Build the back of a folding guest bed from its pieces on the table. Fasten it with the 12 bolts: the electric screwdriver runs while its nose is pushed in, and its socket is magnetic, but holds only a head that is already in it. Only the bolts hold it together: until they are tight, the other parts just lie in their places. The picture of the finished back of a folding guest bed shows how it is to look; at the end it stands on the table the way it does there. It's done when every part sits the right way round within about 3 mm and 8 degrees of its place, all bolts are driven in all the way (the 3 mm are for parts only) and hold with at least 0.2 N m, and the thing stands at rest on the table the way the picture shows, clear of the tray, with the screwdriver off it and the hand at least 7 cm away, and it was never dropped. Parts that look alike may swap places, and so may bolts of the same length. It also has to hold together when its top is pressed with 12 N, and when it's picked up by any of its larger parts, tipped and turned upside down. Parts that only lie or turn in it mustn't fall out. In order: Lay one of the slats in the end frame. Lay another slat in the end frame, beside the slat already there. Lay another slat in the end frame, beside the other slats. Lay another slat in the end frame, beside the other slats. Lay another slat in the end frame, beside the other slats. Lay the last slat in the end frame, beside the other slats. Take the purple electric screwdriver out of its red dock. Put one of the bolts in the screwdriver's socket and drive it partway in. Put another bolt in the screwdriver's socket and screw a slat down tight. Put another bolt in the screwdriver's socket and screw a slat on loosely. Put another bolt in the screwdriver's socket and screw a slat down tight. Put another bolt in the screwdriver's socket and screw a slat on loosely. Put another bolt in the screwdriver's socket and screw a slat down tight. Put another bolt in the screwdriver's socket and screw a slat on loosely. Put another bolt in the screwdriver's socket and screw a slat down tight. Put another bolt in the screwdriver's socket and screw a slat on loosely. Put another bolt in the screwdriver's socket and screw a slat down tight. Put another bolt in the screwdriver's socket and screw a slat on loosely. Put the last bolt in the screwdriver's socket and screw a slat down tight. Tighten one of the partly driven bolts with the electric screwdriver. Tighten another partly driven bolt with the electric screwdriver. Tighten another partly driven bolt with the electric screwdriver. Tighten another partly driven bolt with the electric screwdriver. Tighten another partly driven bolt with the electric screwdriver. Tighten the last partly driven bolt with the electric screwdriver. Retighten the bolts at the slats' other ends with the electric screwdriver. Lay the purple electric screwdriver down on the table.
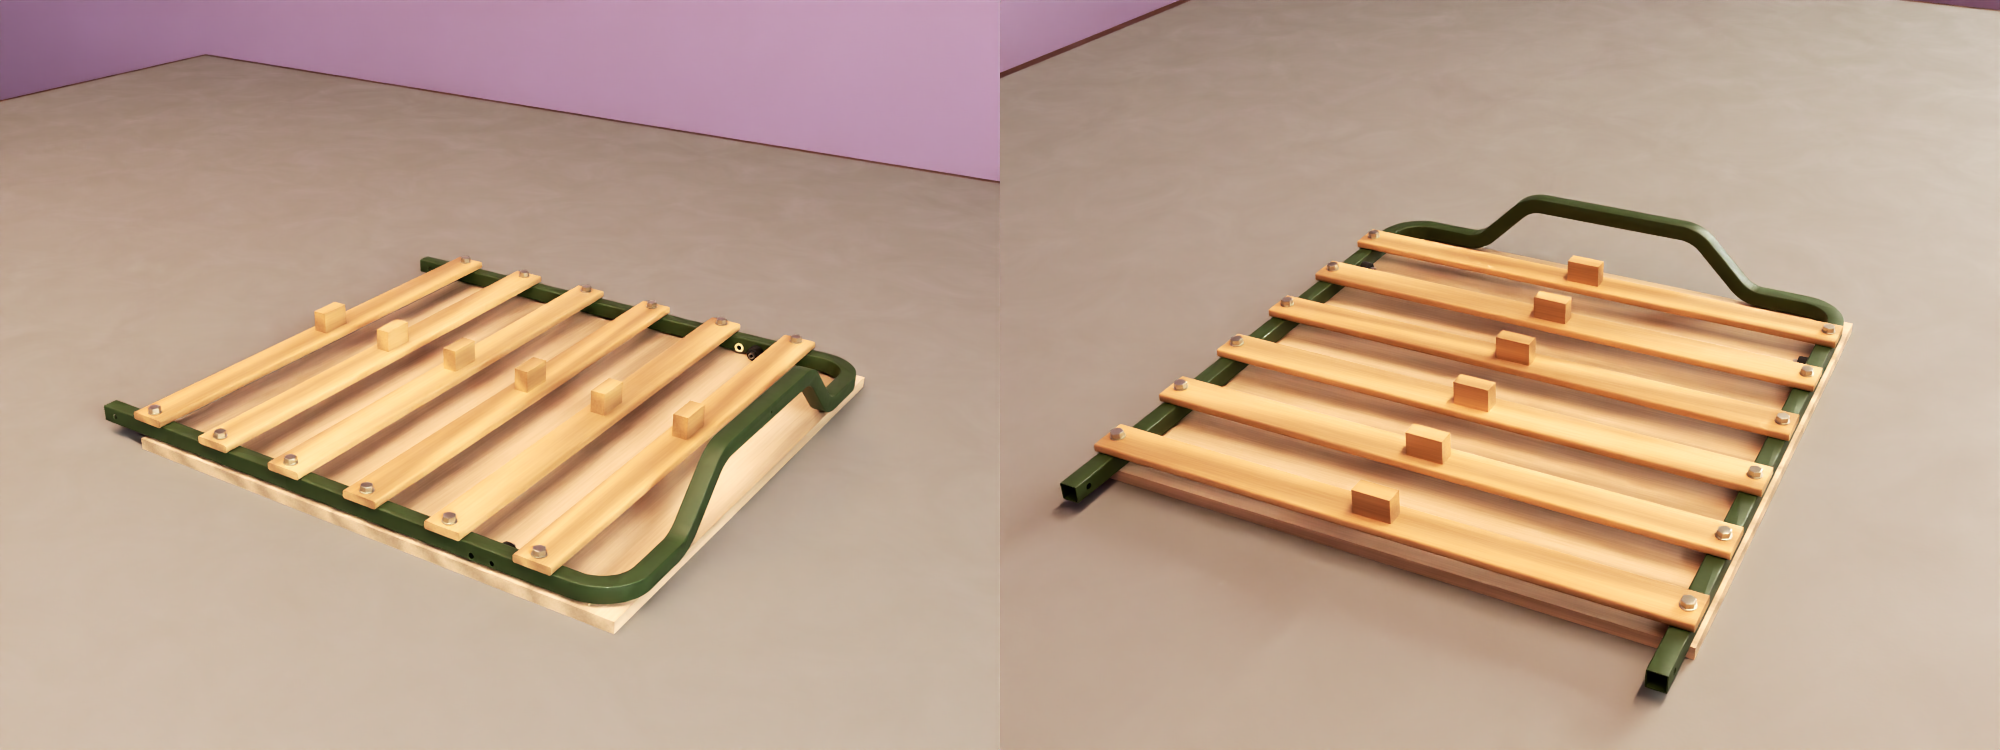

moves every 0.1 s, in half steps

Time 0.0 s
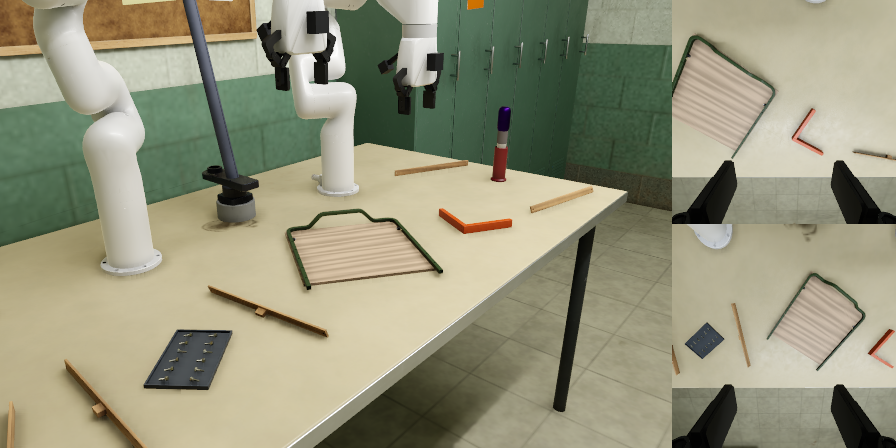C522 R483536508499600501568500573089e379489518 L545559571500600501568499573089e494492665

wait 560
R500502500500502500460
R499508496500510500460
R499520488500522500460
R496536478500540500460
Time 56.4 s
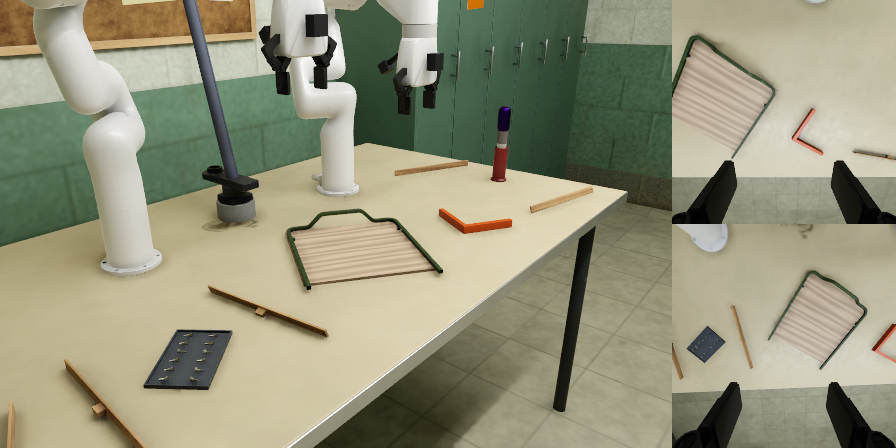C522 R483538507499600501574500568077e378489518 L545559571500600501568499573089e494492665

R493552468500556500460
R491564462500568500466
R491572459500576500500
R491576456500580500500
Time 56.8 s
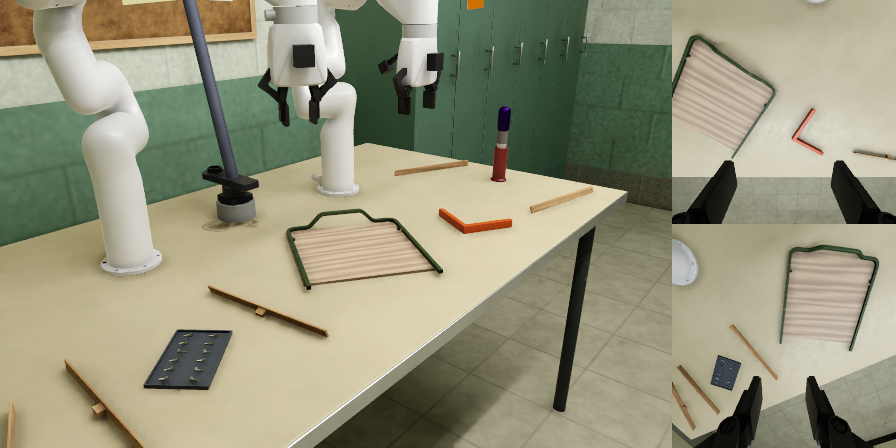C522 R481551500499600501597501525040e377489519 L545559571500600501568499573089e494492665

R490572455499578498500
R490572455499578498500
R491572459499578498500
R489572460500580500500
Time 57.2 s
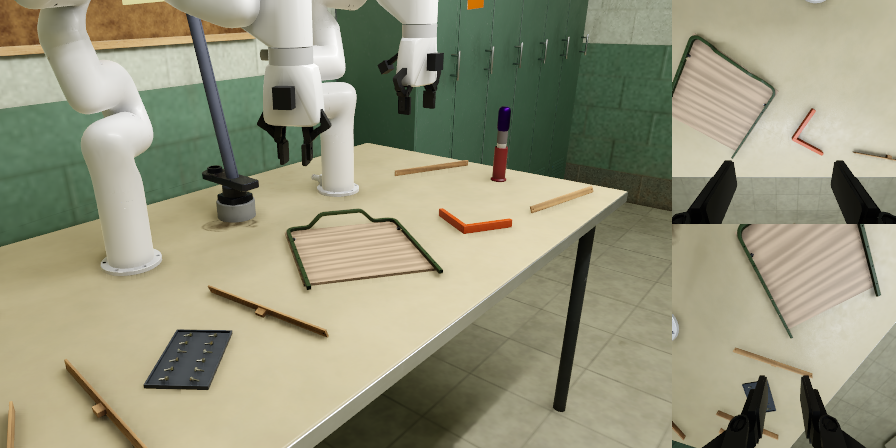C522 R479564492500600501597501475034e378489520 L545559571500600501568499573089e494492665

R489570460499580498500
R490572457499578498500
R488574456499578498500
R490572455499578498500
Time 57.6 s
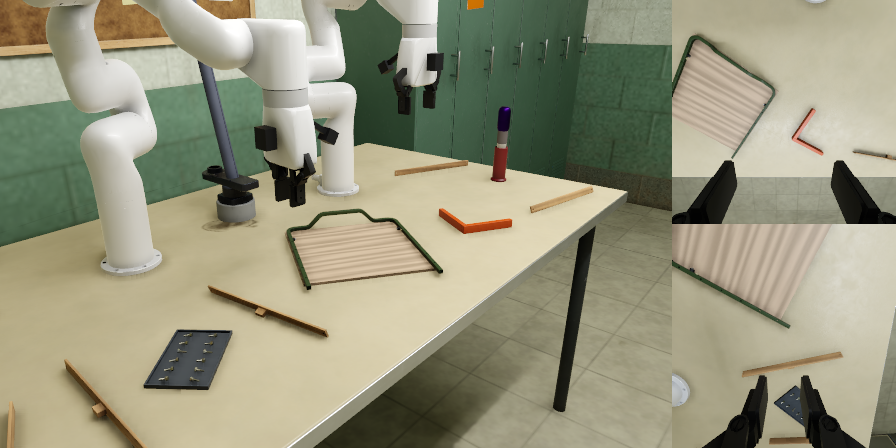C522 R476582483500600501561501421034e383488520 L545559571500600501568499573089e494492665

R490574457500580500500
R488576456500582500500
R490572457499578498500
R491572456499580498500
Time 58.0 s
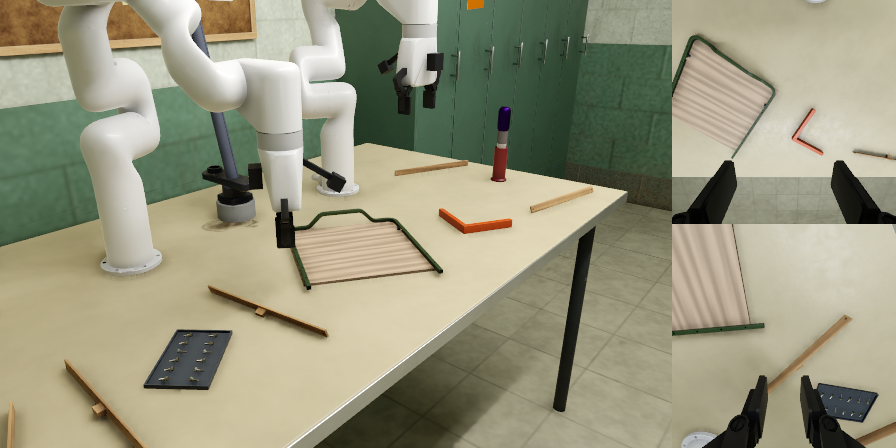C522 R475595475500600501513501401034e391489517 L545559571500600501568499573089e494492665

R490572457499578498500
R490566457499574498500
R490558465500564500500
R495542474500548500500
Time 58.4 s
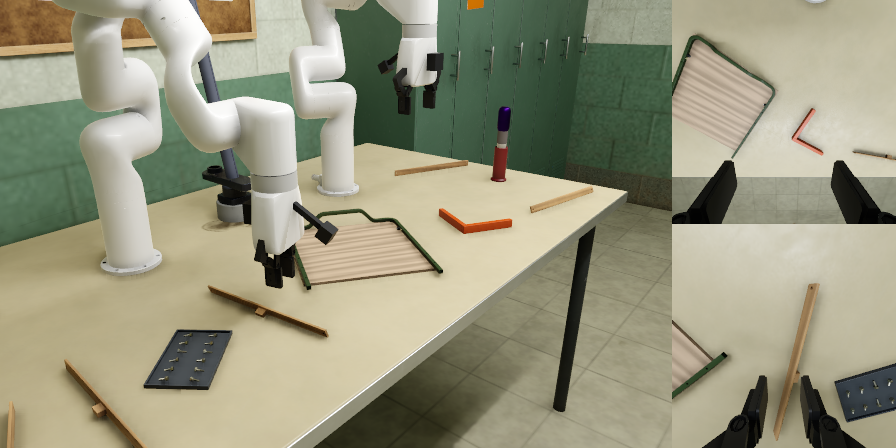C522 R473611465500600501454501411034e401490513 L545559571500600501568499573089e494492665

R498526484499530498500
R501512492497514500500
hold
hold
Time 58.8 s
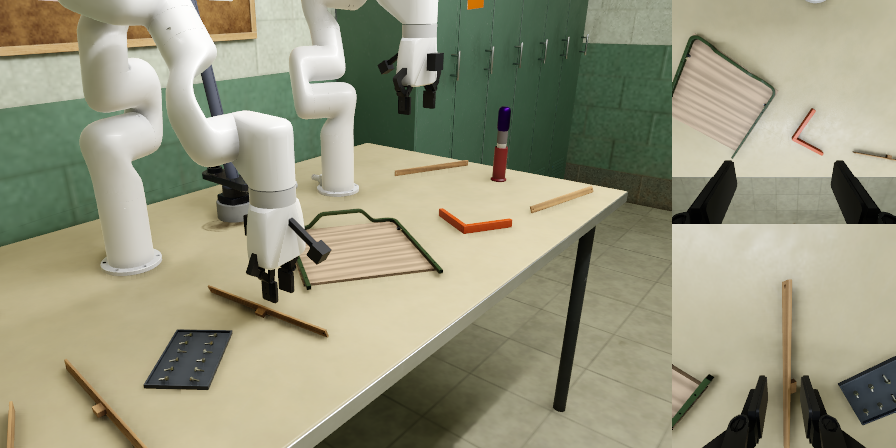C522 R472615463500600500442500419034e404491511 L545559571500600501568499573089e494492665

hold
hold
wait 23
R500504500
R500512500
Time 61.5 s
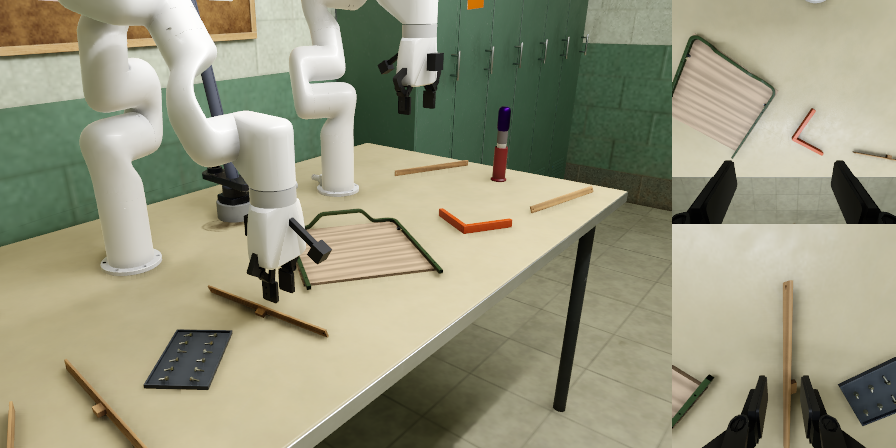C522 R472615463500600499442500418034e404491511 L545559571500600501568499573089e494492665

R500522500
R500532500
R500534500
R499536498
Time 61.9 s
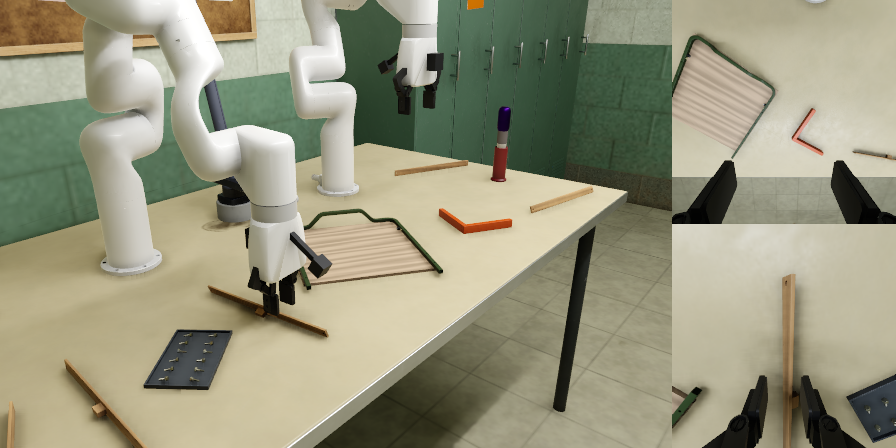C522 R472622463500600500442500419034e409493509 L545559571500600501568499573089e494492665

R500526497
R500516500
R501506502
hold
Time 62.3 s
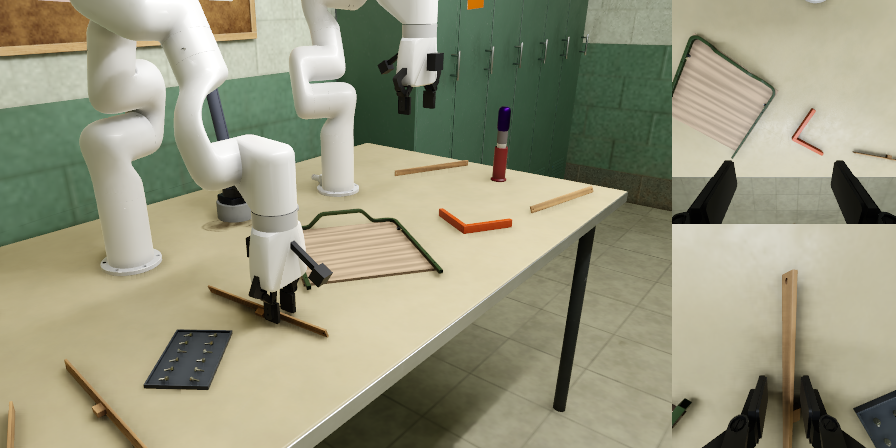C522 R472625463500600500442500418034e411494508 L545559571500600501568499573089e494492665

hold
R500500500500500500466
hold
hold
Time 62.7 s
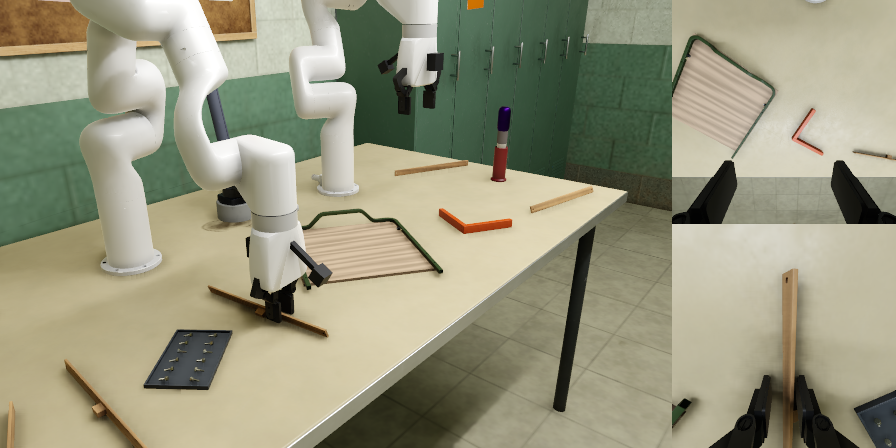C522 R472625463500600500442500418021e411494508 L545559571500600501568499573089e494492665

hold
hold
hold
hold
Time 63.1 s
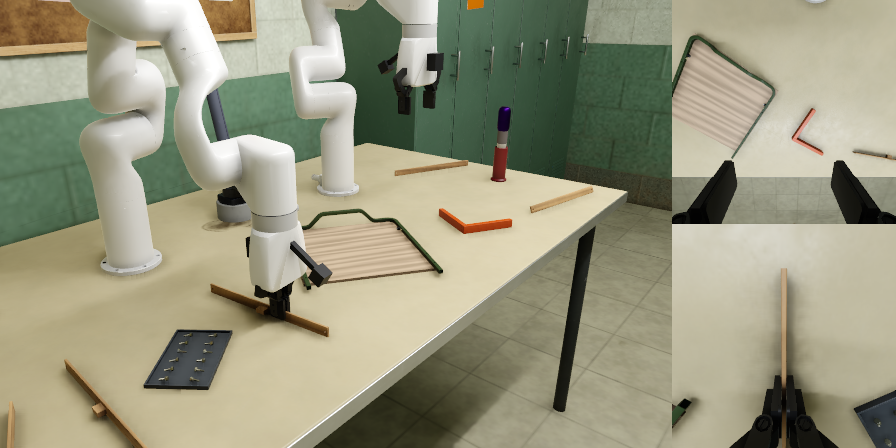C522 R472625463500600500442500418003e411494508 L545559571500600501568499573089e494492665

hold
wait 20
R500498500
R500490500
R500478500
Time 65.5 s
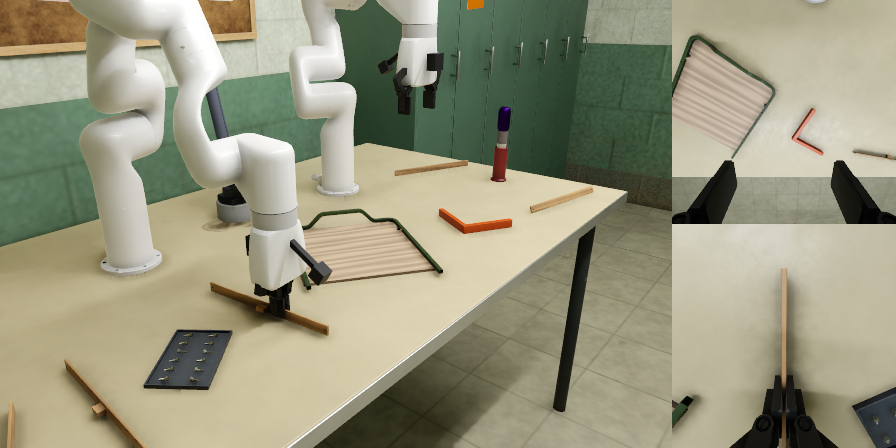C522 R472624463500600500442500419003e411494508 L545559571500600501568499573089e494492665

R498462501
R500452503502504499500 L499500498500498500500
R507446509505516496500 L499502493498492501500
R513454517508530497500 L499508486497482502500
